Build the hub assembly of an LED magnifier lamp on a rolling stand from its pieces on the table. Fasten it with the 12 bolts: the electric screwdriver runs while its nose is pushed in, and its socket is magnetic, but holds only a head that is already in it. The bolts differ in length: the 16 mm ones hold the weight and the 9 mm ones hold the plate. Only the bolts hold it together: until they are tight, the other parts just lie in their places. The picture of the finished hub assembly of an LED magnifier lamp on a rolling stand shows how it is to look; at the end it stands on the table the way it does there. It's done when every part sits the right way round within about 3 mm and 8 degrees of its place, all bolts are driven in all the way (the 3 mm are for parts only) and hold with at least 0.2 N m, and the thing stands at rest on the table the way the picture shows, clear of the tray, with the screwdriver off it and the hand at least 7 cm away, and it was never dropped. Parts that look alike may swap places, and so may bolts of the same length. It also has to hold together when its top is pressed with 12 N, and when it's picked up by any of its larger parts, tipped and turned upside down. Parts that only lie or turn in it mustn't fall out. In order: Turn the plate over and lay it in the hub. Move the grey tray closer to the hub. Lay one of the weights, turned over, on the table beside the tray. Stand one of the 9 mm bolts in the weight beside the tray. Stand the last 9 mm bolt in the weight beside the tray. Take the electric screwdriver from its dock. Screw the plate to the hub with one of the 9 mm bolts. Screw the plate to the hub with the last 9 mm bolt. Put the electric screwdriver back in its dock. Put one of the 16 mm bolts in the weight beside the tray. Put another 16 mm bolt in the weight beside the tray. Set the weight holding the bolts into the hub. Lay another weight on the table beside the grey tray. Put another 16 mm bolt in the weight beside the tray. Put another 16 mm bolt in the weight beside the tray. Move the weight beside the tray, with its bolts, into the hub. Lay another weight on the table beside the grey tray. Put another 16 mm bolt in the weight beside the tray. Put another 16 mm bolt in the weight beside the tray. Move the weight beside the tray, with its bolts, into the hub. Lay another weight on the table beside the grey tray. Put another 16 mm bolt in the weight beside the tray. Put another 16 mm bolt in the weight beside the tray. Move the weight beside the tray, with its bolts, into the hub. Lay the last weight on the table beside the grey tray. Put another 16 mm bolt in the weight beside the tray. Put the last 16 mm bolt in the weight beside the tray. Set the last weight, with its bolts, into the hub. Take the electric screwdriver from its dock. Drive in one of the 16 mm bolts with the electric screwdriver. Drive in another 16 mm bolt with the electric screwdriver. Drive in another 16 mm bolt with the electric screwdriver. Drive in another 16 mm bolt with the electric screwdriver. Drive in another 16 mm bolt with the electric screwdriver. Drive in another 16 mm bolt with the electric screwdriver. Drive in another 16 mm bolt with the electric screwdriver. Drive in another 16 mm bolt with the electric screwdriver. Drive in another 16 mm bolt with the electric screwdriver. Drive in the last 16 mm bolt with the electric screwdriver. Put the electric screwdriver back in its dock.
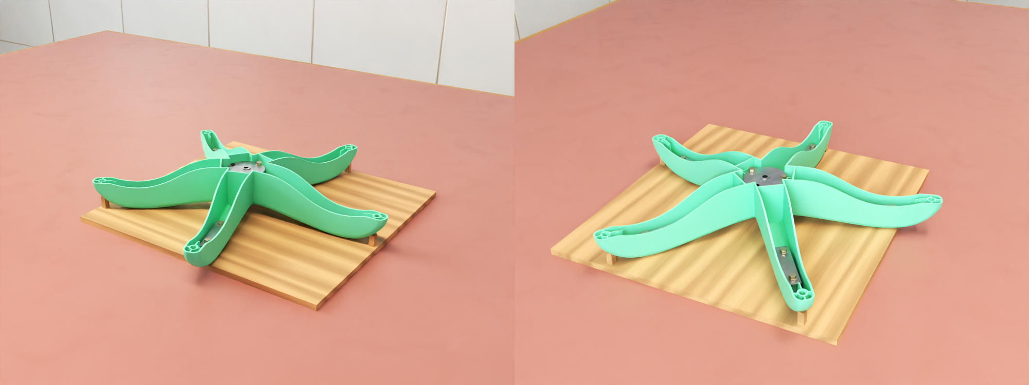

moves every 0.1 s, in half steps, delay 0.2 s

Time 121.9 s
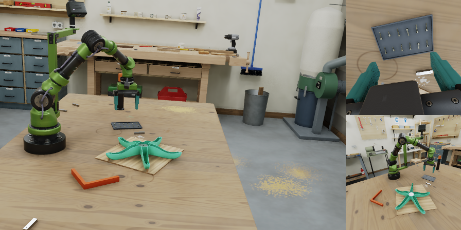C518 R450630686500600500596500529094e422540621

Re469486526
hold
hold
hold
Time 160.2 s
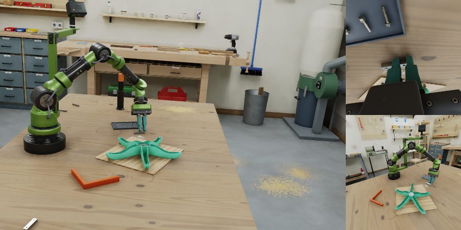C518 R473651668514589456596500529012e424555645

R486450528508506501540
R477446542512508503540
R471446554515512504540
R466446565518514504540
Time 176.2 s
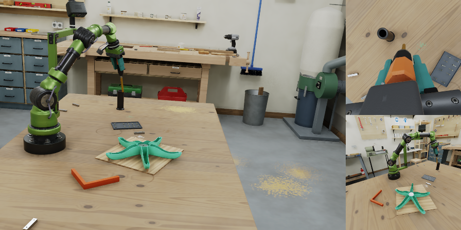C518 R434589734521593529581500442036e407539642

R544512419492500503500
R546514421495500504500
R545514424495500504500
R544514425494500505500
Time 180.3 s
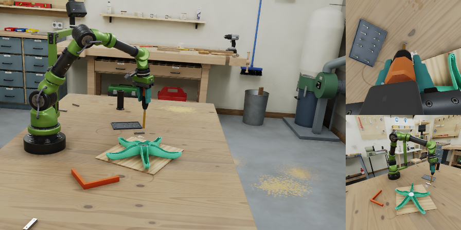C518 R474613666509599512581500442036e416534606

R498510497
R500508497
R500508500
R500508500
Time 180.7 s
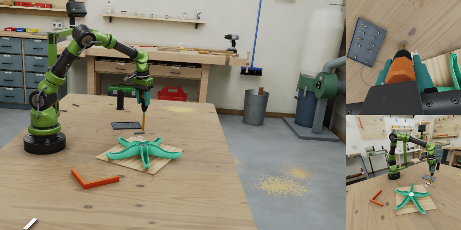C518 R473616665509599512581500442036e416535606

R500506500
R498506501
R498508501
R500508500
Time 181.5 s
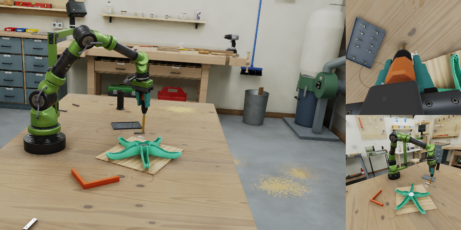C518 R473618665509599513581500442036e417535606

R500500500
hold
hold
hold
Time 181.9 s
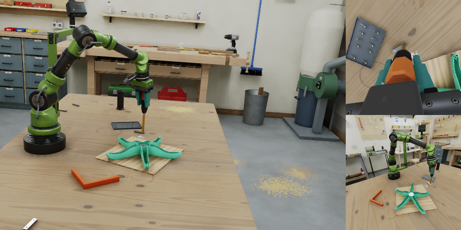C518 R473617665509599513581500442036e416535606

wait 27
R499502498
hold
hold
hold
hold
hold
hold
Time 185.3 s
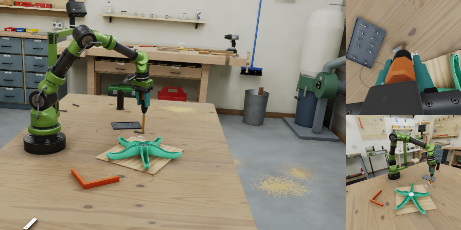C518 R473617665509599513581500442036e416535606

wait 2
R500500500
R500498500
R500490500
R502478499
R502466496
R502458489
R505456474
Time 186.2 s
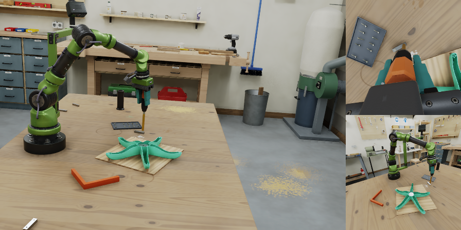C518 R473615665509599512581500442036e416534606

R506460458
R508464441
R510468427e473488470
R513474420
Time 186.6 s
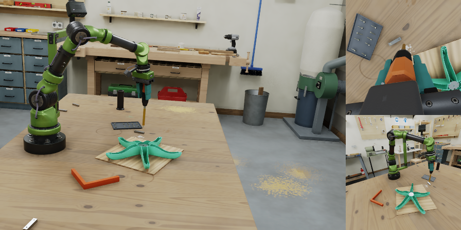C518 R474605656509599513581500442036e409531602

R514478419
R513482420
R513482418
R515484414
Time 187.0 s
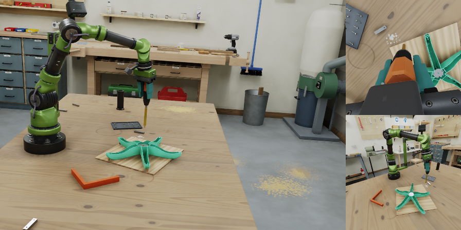C518 R477600640509599513581500442036e405529598

R517486412
R516490411
R516494411
R515500414
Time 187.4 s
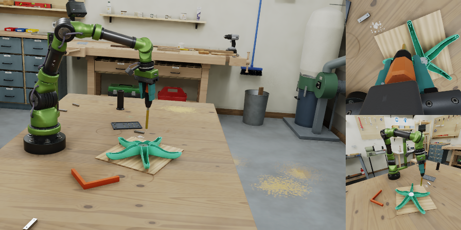C518 R480597621509599513581500442036e401528593

R513506420
R509512436
R506516455
R504514475
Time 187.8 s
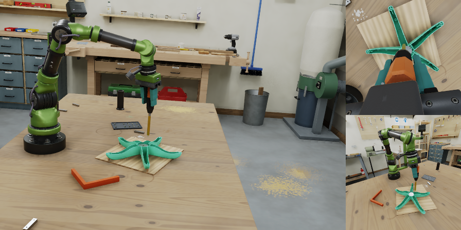C518 R483598602509599513581500442036e401530588

R500510490e502504489
R500506497
hold
hold
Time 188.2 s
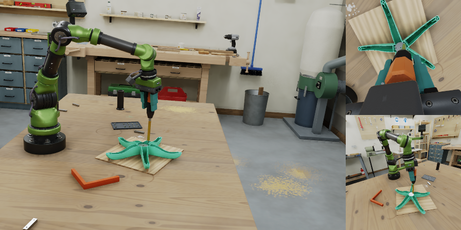C518 R484601598509599512581500442036e402531585

hold
hold
hold
hold
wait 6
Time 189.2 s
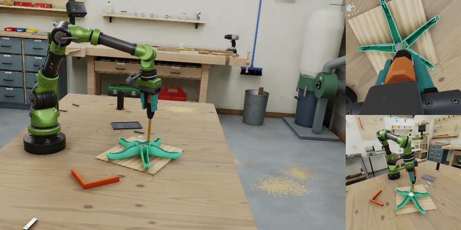C518 R484602598509599512581500442036e402531585

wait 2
R499502498
R498506497
R496508495
R496508495
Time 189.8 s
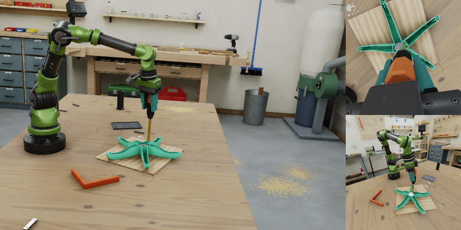C518 R484602598509599512581500442036e402531585

R498506497
R499504498
R500504500
hold
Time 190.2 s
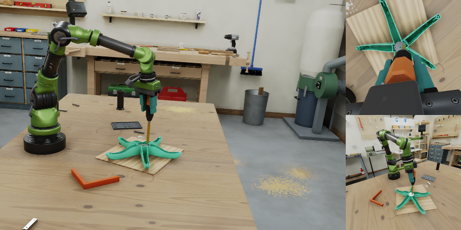C518 R483604597509599512581500442036e402531584

R500502500
R500504500
R500504500
R498504501
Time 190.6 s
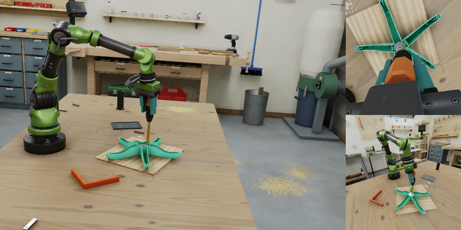C518 R483605597509599512581500442036e402531584

hold
hold
hold
hold
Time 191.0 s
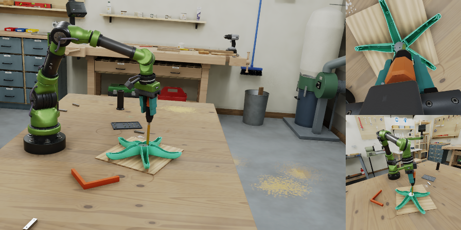C518 R483605597509599512581500442036e402531584

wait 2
R500502500
R500498500
R498496501
R500496503
hold
R501500502
R500502500
R500504500
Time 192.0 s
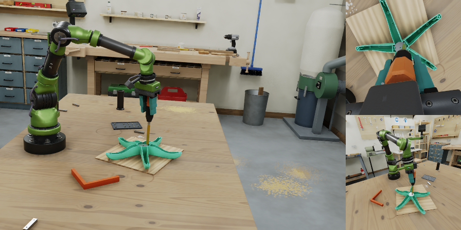C518 R483605597509599512581500442036e402531584

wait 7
R499500498
R499496498
hold
hold
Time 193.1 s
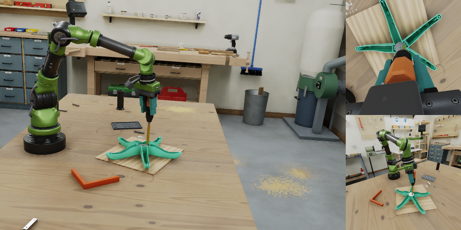C518 R483605597509599513581500442036e402531584

R502500499
hold
R500502500
hold
R501504502
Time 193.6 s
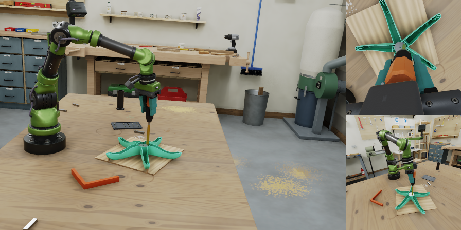C518 R483605597509599512581500442036e402531584

hold
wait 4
R498500501
R498496501
R500496500
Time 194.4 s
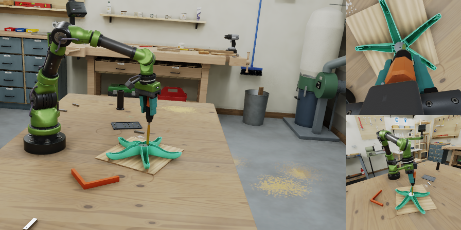C518 R483605597509599512581500442036e402531584

hold
R502498499
R503502500
hold
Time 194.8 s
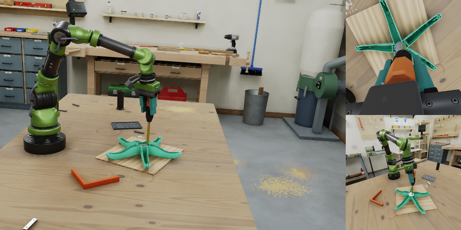C518 R483605597509599512581500442036e402531584

R500502500
hold
R498500501
hold
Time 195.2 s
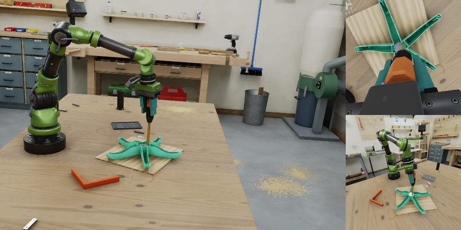C518 R483606597509599512581500442036e403531584

R500498500
hold
hold
hold
R500500500
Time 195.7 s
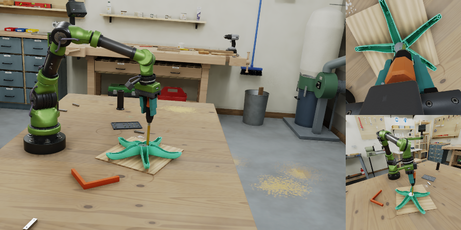C518 R483606597509599512581500442036e402531584

R499502498
R499502498
R500502500
R500504500
R500506500
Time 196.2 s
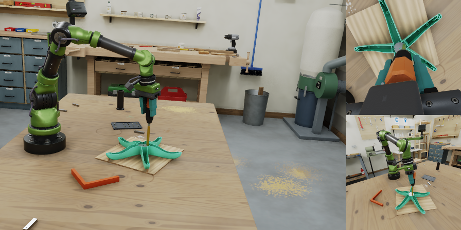C518 R483606597509599513581500442036e402531584

hold
R499506498
hold
R500506500
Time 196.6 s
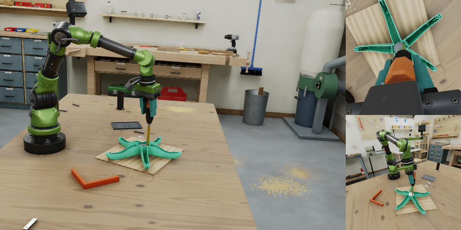C518 R483607597509599512581500442036e403532584

R500506500
hold
hold
hold
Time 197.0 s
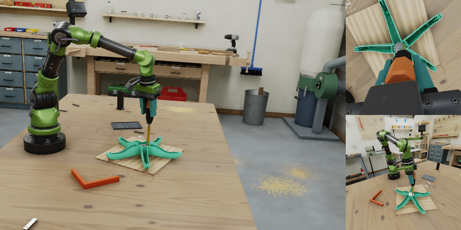C518 R483607597509599512581500442036e403532584

hold
hold
R500506500
hold
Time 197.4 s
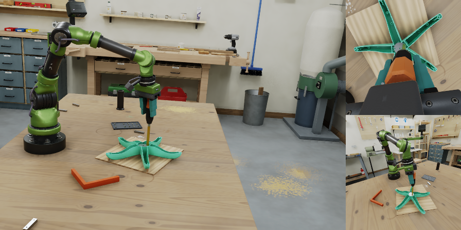C518 R483607597509599513581500442036e403532584

hold
R499506498
hold
R500506500
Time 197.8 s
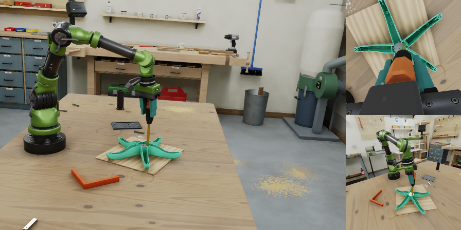C518 R483607597509599513581500442036e403532584

hold
hold
R499508498
hold
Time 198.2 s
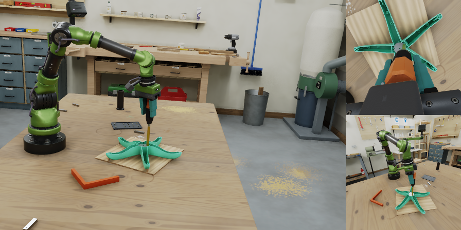C518 R483607597509599512581500442036e403532584

hold
R500506500
hold
hold
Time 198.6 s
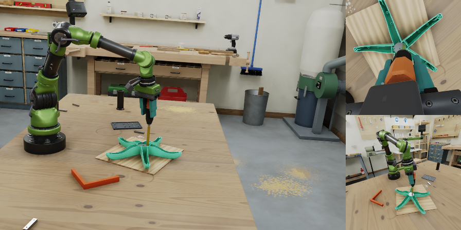C518 R483607597509599513581500442036e403532584

hold
hold
hold
hold
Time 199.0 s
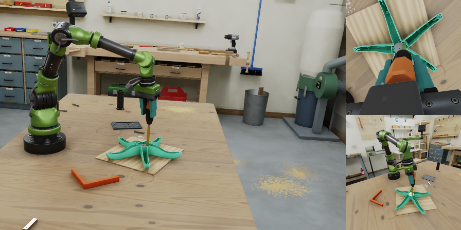C518 R483607597509599513581500442036e403532584

hold
hold
hold
R499506498
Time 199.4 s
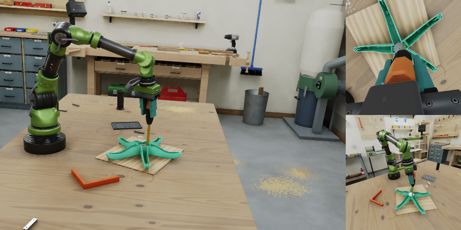C518 R483608597509599513581500442036e403532584

hold
hold
R500506500
hold
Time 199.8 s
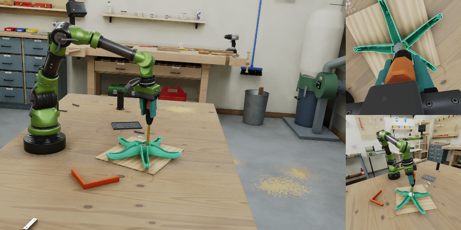C518 R483608597509599513581500442036e403532583

hold
R499506498
hold
hold
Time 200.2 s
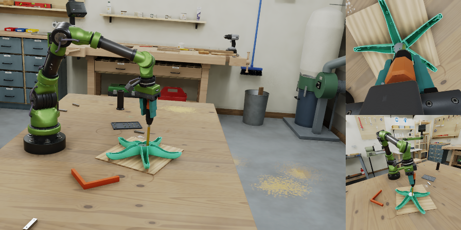C518 R483608597509599513581500442036e403532584

R500508500
hold
hold
hold
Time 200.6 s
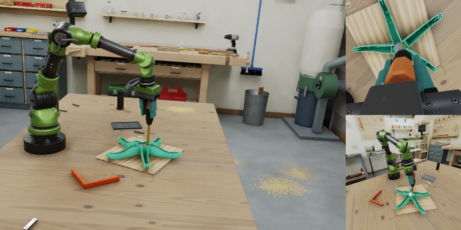C518 R483608597509599513581500442036e403532583

hold
hold
hold
hold
R500508500
hold
hold
hold
hold
hold
R500508500
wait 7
R500504500
R498500501
R498498501500498500500
R498498501500494500500
R500498500500492500500
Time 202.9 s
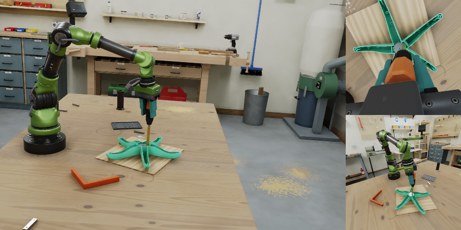C518 R483608597509599512581500442036e403532584

R500496500
R500490500500498500500
R501484502500498500500
R501484502
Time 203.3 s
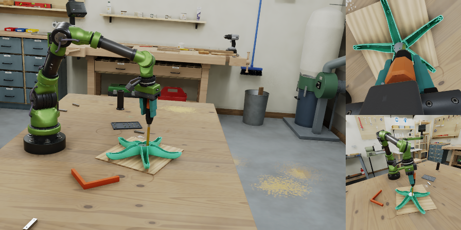C518 R483607597508599513584500445036e403532583

R498492501
hold
hold
hold
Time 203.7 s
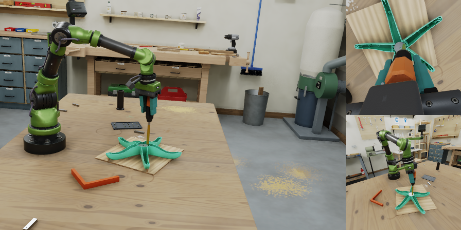C518 R483605597508599513584500446036e402531584

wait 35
R502492499
R501486502
R497478512
R492474526
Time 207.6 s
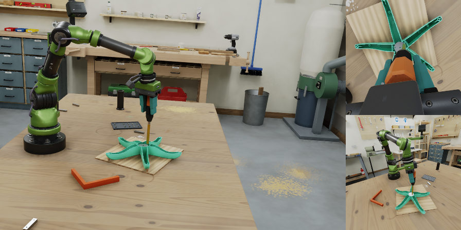C518 R483604597508599513584500446036e402531584

R488476547
R484480565
R482486579
R478496587
